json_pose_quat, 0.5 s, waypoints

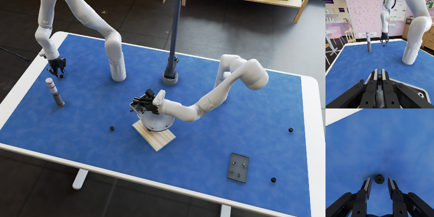R 162 -689 44, 0 0 -100, -94 34 0, 38. L 383 -87 223, -25 -92 -30, -97 26 0, 7. Camera 1166 220 1309, -57 -13 -81, -24 97 2
{"right": {"position": [0.162, -0.689, 0.044], "rotation": [0.001, 0.574, -0.819, 0.002], "gripper": 0.038}, "left": {"position": [0.383, -0.087, 0.223], "rotation": [0.468, 0.492, -0.640, 0.359], "gripper": 0.007}}

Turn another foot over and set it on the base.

{"right": {"position": [0.162, -0.687, 0.031], "rotation": [0.000, 0.574, -0.819, 0.003]}, "left": {"rotation": [0.468, 0.493, -0.640, 0.358]}}
